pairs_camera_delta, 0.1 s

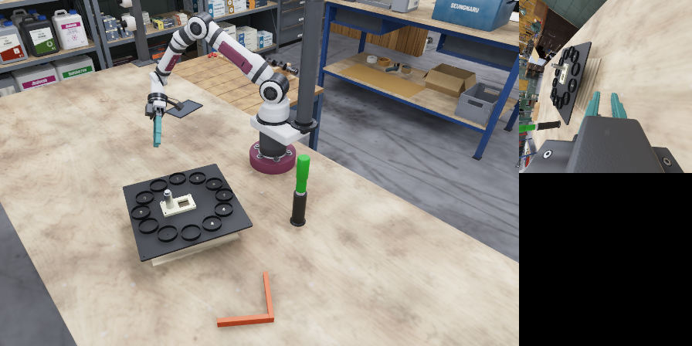R -352 -106 1278, 6 96 -27, -46 27 85, 20. Camera 810, 1 -79 -61

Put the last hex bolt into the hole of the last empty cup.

position x=-11 y=-19 z=+35 rotation rx=+3.2 ry=-8.5 rz=+3.2
